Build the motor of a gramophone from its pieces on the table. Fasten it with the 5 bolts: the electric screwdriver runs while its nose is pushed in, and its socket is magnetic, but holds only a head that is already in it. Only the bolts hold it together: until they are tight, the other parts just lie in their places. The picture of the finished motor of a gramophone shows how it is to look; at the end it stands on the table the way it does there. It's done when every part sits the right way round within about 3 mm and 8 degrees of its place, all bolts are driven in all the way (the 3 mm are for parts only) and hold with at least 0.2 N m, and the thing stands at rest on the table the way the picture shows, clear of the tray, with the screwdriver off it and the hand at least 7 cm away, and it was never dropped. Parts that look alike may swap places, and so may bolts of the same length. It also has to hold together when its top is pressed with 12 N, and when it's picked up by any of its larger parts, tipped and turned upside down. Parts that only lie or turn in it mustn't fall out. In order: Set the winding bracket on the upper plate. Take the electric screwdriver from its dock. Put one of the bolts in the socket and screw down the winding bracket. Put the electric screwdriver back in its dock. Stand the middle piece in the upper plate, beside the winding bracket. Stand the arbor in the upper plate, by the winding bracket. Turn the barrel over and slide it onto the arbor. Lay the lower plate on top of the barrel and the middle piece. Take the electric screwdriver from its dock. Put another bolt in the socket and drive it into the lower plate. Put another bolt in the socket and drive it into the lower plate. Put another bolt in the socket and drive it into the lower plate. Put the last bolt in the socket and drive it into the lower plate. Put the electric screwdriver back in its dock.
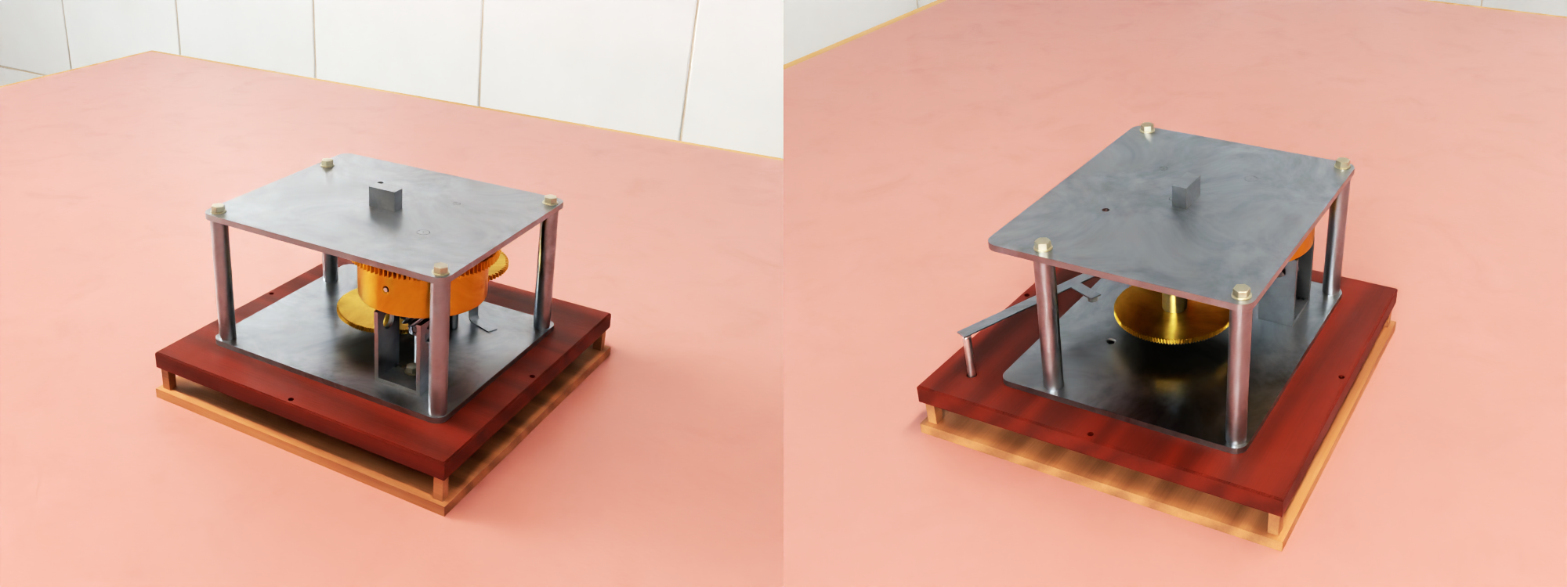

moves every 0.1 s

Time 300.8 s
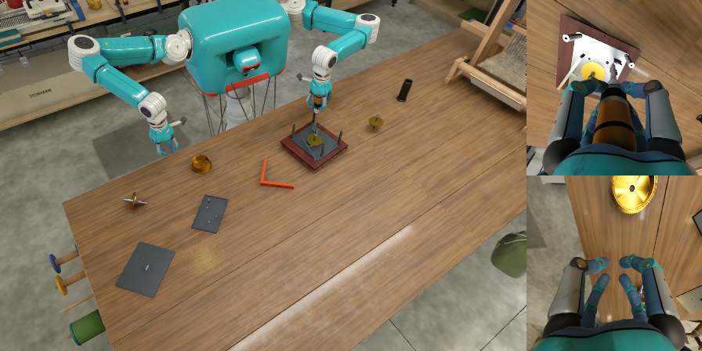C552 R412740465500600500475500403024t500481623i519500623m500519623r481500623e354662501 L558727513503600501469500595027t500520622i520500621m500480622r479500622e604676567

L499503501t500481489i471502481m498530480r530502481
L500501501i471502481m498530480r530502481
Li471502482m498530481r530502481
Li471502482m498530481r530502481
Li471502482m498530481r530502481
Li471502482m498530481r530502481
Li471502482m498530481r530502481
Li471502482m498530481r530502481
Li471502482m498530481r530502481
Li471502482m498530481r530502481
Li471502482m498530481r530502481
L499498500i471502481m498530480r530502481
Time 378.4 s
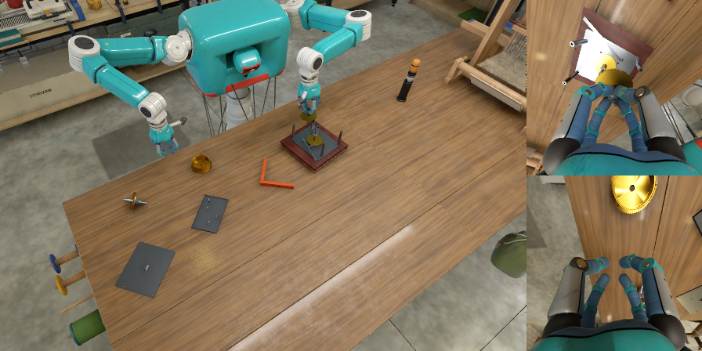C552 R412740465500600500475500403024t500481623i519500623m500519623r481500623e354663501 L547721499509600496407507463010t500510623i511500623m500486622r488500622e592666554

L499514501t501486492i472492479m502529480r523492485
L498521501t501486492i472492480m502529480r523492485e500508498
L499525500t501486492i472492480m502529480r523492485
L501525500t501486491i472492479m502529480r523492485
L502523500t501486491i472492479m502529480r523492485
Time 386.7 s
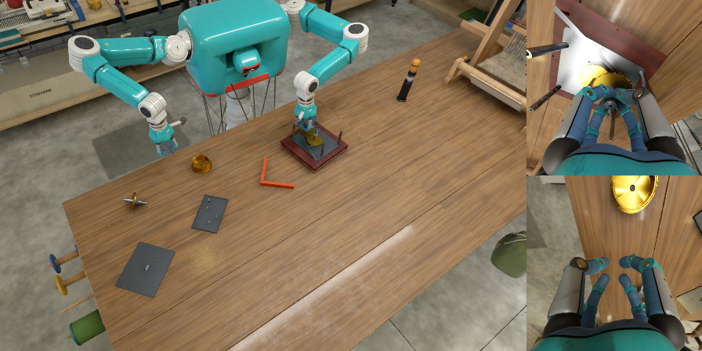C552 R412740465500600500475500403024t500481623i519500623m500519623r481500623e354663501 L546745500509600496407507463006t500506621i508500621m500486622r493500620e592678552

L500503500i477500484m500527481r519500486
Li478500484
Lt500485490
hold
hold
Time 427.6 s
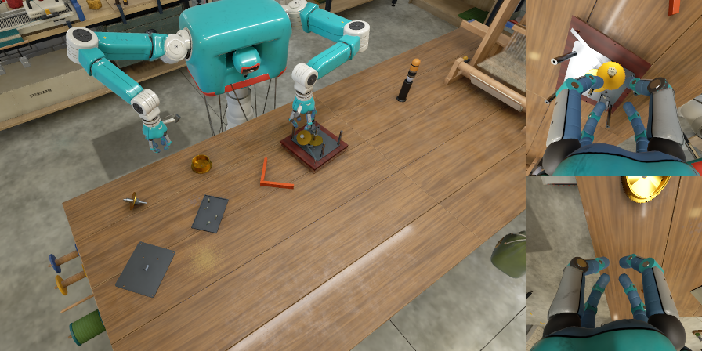C552 R402740471500600500466500406024t500481623i519500623m500519623r481500623e349659512 L539733493506600496408504461043t500529623i529500623m500472623r471500623e589673545

R476499513500505500500 L480498487500506500500 B500497443
R480499512500505500500 L482499489500505500500 B500495435
R483498511500504499500 L483498492499504500500 B500494430
R486498509500503500500 L486498495 B501492430
R491498504 L491499498500501500500 B501489432
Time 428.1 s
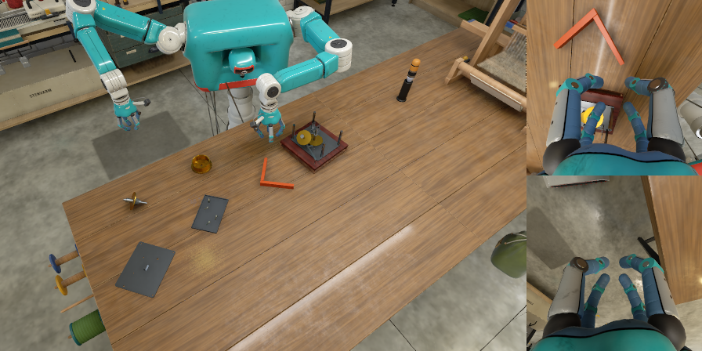C552 R372740497501600500440500420024t500481623i519500623m500519623r481500623e340648555 L510733478504600494401504490043t500529623i529500623m500472623r471500623e567674515

R495499499500500500500 L495499499 B501487437
R499499495500499500500 L500499501500499500500 B501485444
R502498492500498500500 L505498503499498500500 B501483452
R504498487500497500500 L509499502500497500500 B502481463
R507499482500496500500 L512499502500496500500 B503480476
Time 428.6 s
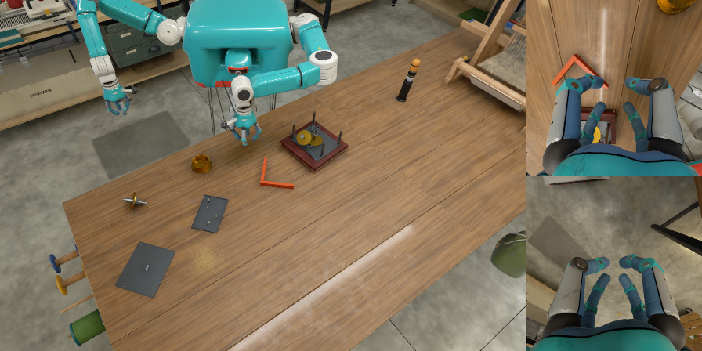C552 R356740520500600500425500433024t500481623i519500623m500519623r481500623e337651580 L487733474503600493401504510043t500529623i529500623m500472623r471500623e554674498

R510499478500495500500 L517499503500494500500
R512498477500494500500 L521498503500494500500
R511498482500495500500 L518498504500495500500
R507498489499497500500 L511498503500497500500
R503498495
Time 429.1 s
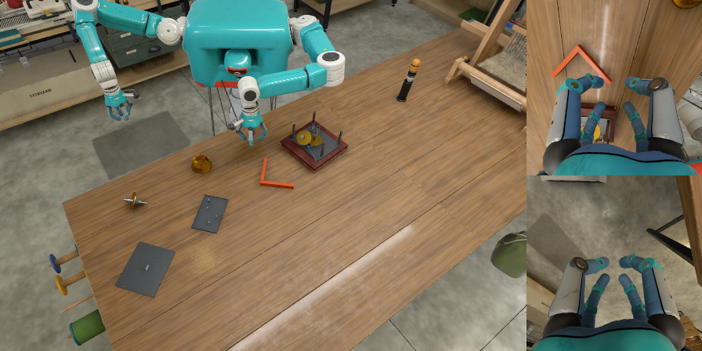C552 R359740511501600500430500429024t500481623i519500623m500519623r481500623e333661574 L493733474504600493400504503043t500529623i529500623m500472623r471500623e561673498

L501498502
hold
R499499502
L499499500
hold
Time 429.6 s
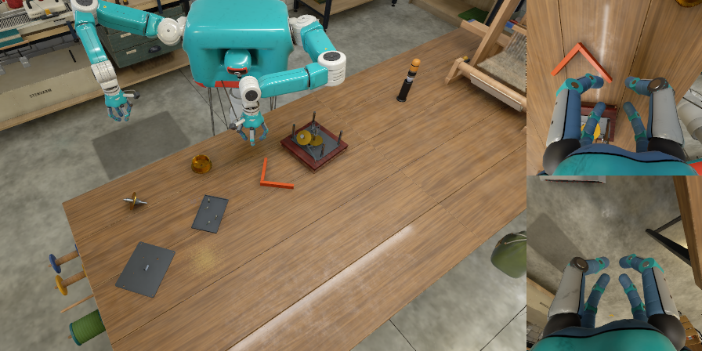C552 R360740511501600499430500428024t500481623i519500623m500519623r481500623e333661573 L494733474504600493400504503043t500529623i529500623m500472623r471500623e561673498

L500498501 B500500500
hold
L500498502
hold
R500499500
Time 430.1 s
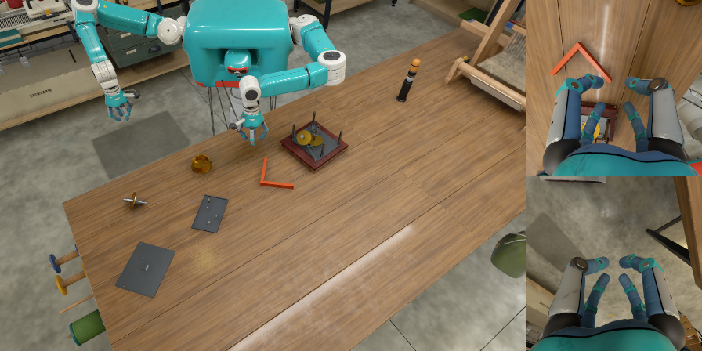C552 R360740511501600499430500428024t500481623i519500623m500519623r481500623e333661573 L494733474504600493400504502043t500529623i529500623m500472623r471500623e561673498

hold
hold
hold
hold
hold
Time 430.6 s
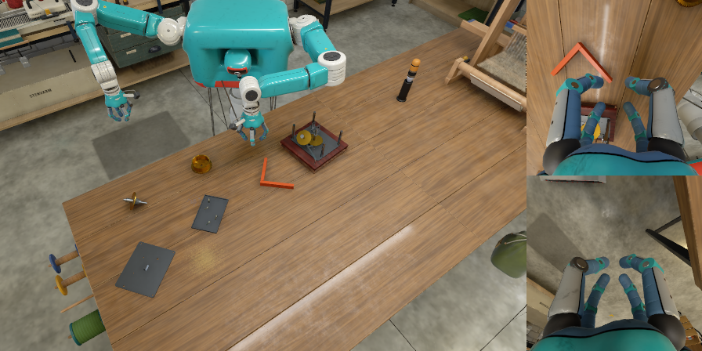C552 R360740511501600499430500428024t500481623i519500623m500519623r481500623e333661573 L494734474504600493400504502043t500529623i529500623m500472623r471500623e561673498

hold
hold
hold
hold
hold
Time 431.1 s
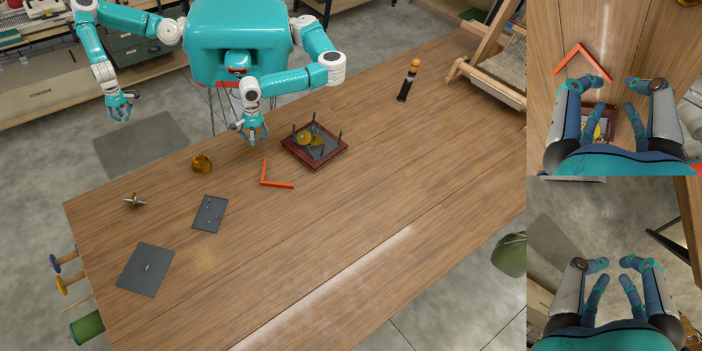C552 R360740511501600499430500428024t500481623i519500623m500519623r481500623e333661573 L494733474504600493400504502043t500529623i529500623m500472623r471500623e561673498

L502498501501500500500
L509498503504500498500
L519498505507500496500t500499499i498500499m500502499r503500499
L528499506509499494500t500495499i492500498m500508498r508500498
L534499506511499494500t500492498i487500496m500513496r513500496
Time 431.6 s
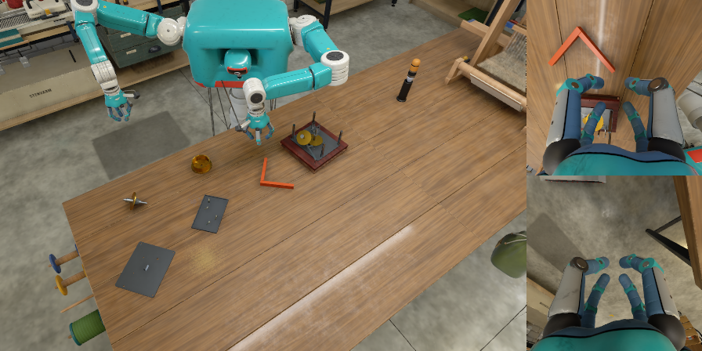C552 R360740511501600499430500428024t500481623i519500623m500519623r481500623e333661573 L502734476509600503400509503040t500527622i527500622m500474622r474500623e565673499

L535499506513499493500t500487495i481500492m500519492r519500492
L536499506513499493500t500501502i503500502m500496502r496500502
R500499500 L536499507512499493500t500505503m500491504
L536499507512499493500t500506503i511500505m500489505r489500505
L536498507513499493500e511496504
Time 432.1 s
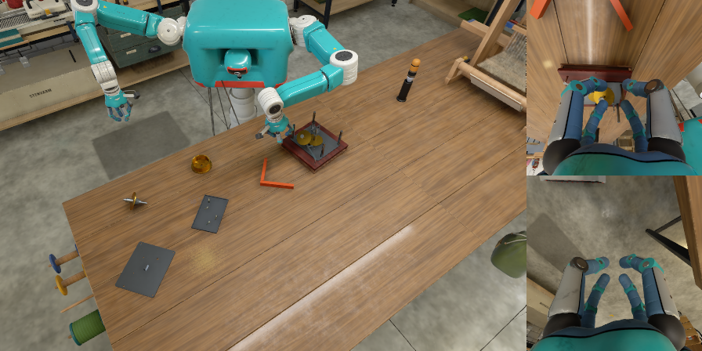C552 R360740511501600499430500428024t500481623i519500623m500519623r481500623e333661573 L520734479521595524402520504033t500524623i522500622m500478622r477500623e573674501

L535498508513499493500i501500500m500499500r499500500e508488505
L533498508512499493500e505484504
Re501503502 L529500507511499493500t500499500i499500500m500501500r501500500e501488503
L517505504509499495500e495495499
L506507502506500497500
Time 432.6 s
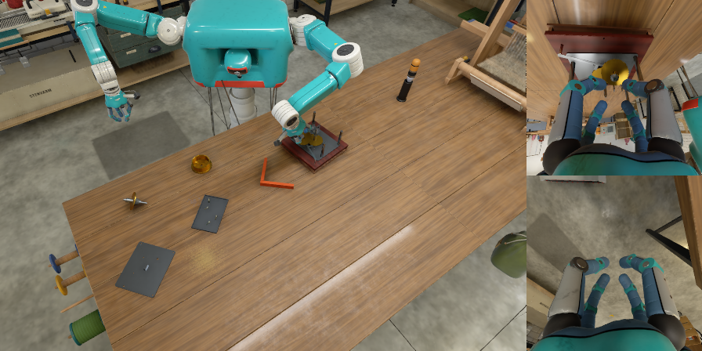C552 R360741511501600500430500428024t500481623i519500623m500519623r481500623e333661573 L538735483532583547406532508034t500524623i524500623m500476623r476500623e575669502

L501503501
L501501501501500499500
R500498501
hold
hold
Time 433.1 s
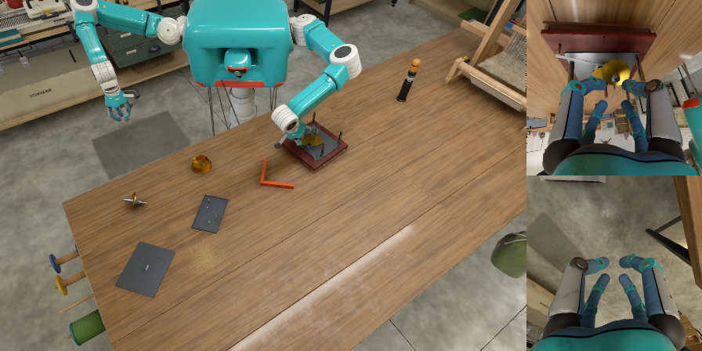C552 R360740511501600499430500428024t500481623i519500623m500519623r481500623e333661573 L538736483533581549406533509034t500524623i524500623m500476623r476500623e573670502

hold
hold
hold
hold
hold
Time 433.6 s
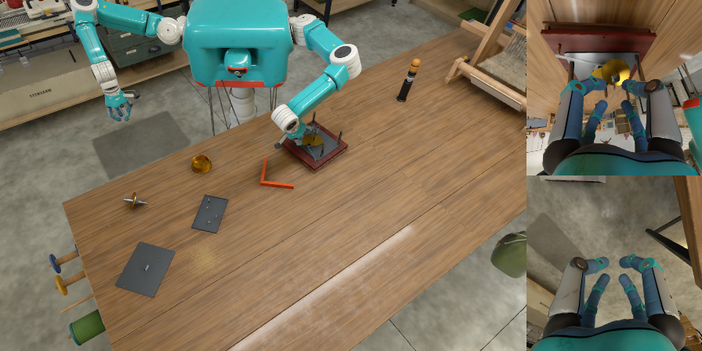C552 R360740511501600499430500428024t500481623i519500623m500519623r481500623e333660573 L538736483533581549406533510034t500524623i524500623m500476623r476500623e573670502

hold
hold
hold
hold
hold
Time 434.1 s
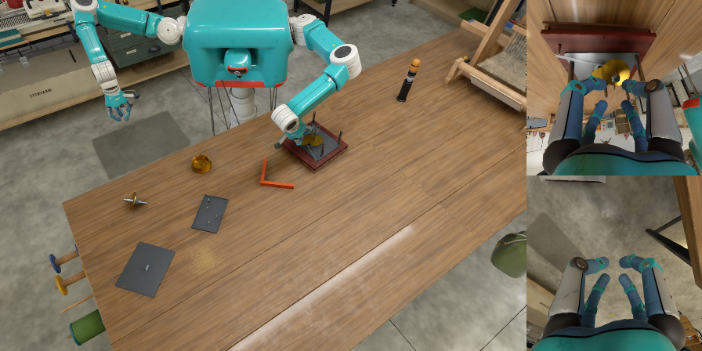C552 R360740511501600499430500428024t500481623i519500623m500519623r481500623e333660573 L538736483533581548406533510034t500524623i524500623m500476623r476500623e573670502

hold
hold
hold
hold
hold
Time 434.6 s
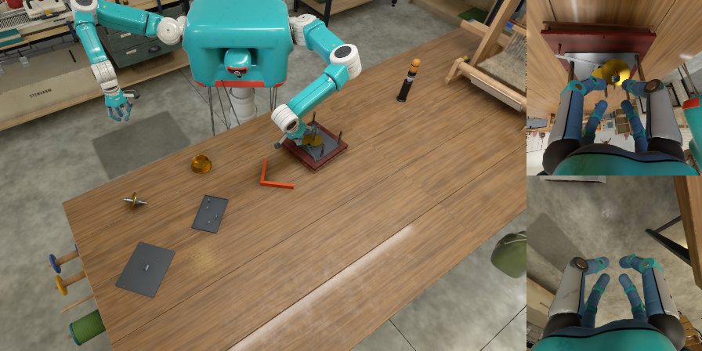C552 R360740511501600499430500428024t500481623i519500623m500519623r481500623e333660573 L538736483533581548406533510034t500524623i524500623m500476623r476500623e573670502

hold
hold
hold
hold
hold
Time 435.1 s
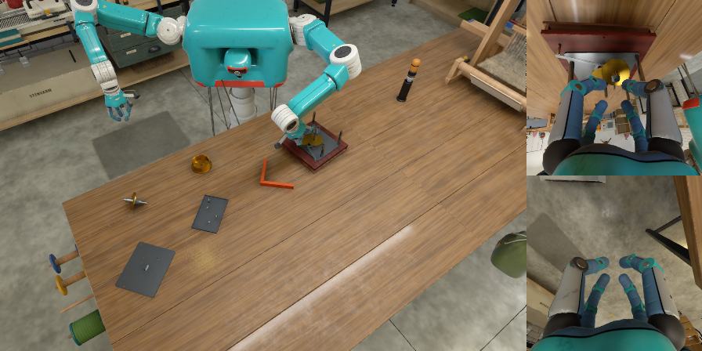C552 R360740511501600499430500428024t500481623i519500623m500519623r481500623e333660573 L538736483533581548406533510034t500524623i524500623m500476623r476500623e573670502

hold
hold
hold
hold
hold
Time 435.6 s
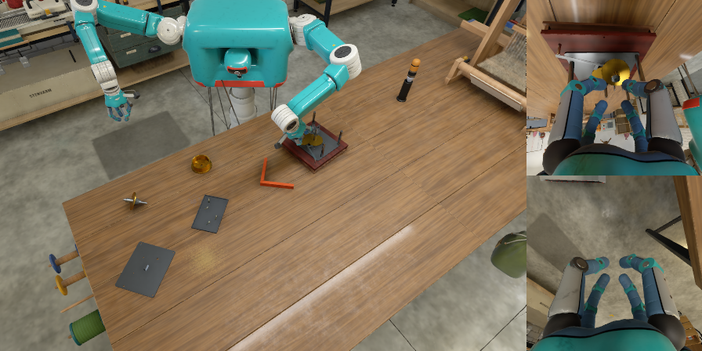C552 R360740511501600499430500428024t500481623i519500623m500519623r481500623e333660573 L538736483533581548406533510034t500524623i524500623m500476623r476500623e573670502

hold
hold
hold
hold
hold
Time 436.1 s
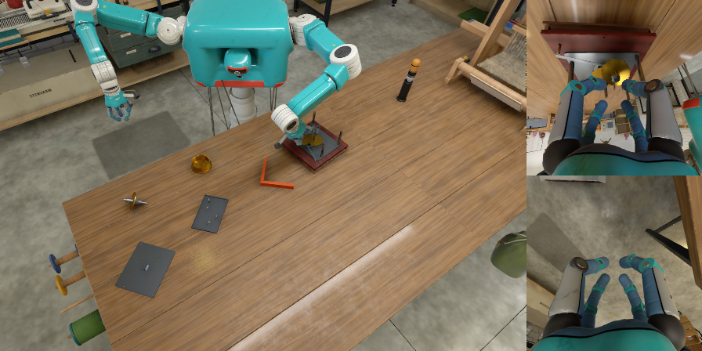C552 R360740511501600499430500428024t500481623i519500623m500519623r481500623e333660573 L538736483533581548406533510034t500524623i524500623m500476623r476500623e573670502

hold
hold
hold
hold
hold
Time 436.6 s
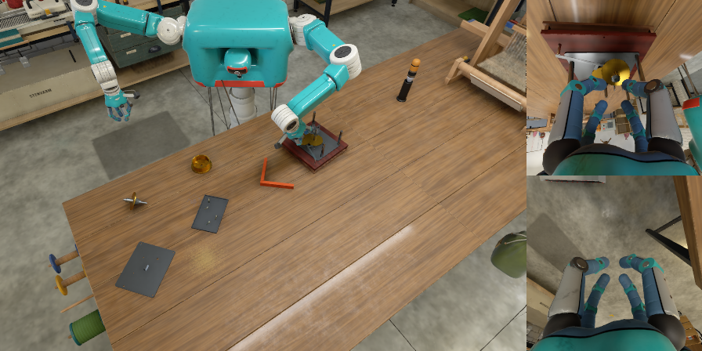C552 R360740511501600499430500428024t500481623i519500623m500519623r481500623e333660573 L538736483533581548406533510034t500524623i524500623m500476623r476500623e573670502

hold
hold
hold
hold
hold
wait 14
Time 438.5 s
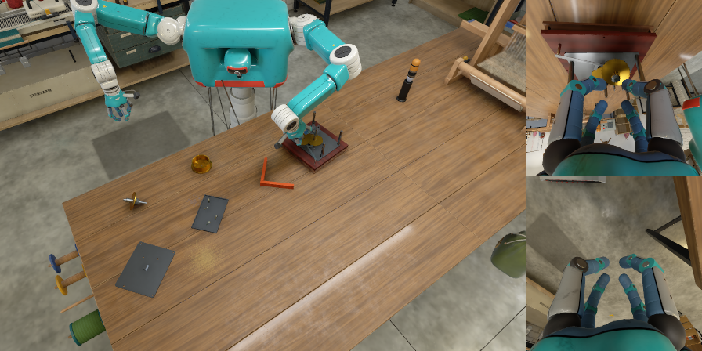C552 R360740511501600499430500428024t500481623i519500623m500519623r481500623e333660573 L538736483533581548406533510034t500524623i524500623m500476623r476500623e573670502

hold
hold
hold
hold
hold
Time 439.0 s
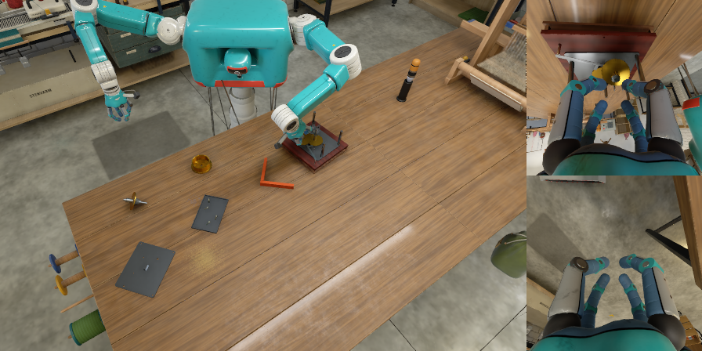C552 R360740511501600499430500428024t500481623i519500623m500519623r481500623e333660573 L538736483533581548406533510034t500524623i524500623m500476623r476500623e573670502

hold
hold
hold
hold
hold
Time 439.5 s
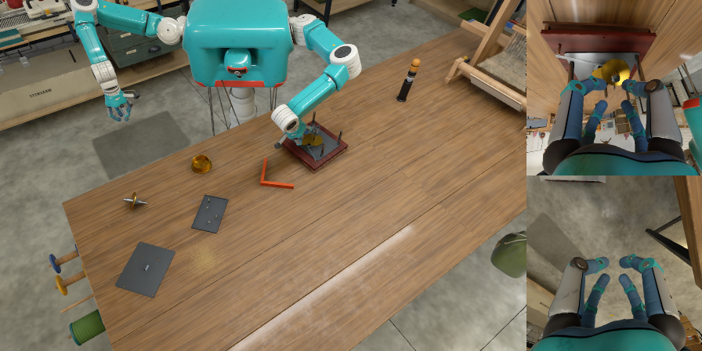C552 R360740511501600499430500428024t500481623i519500623m500519623r481500623e333660573 L538736483533581548406533510034t500524623i524500623m500476623r476500623e573670502

hold
hold
hold
hold
hold
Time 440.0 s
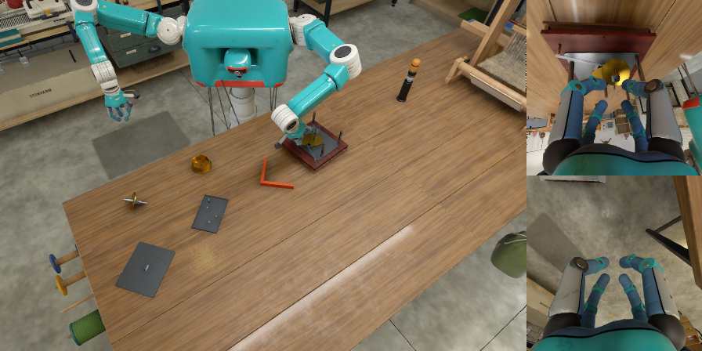C552 R360740511501600499430500428024t500481623i519500623m500519623r481500623e333660573 L538736483533581548406533510034t500524623i524500623m500476623r476500623e573670502

hold
hold
hold
hold
hold
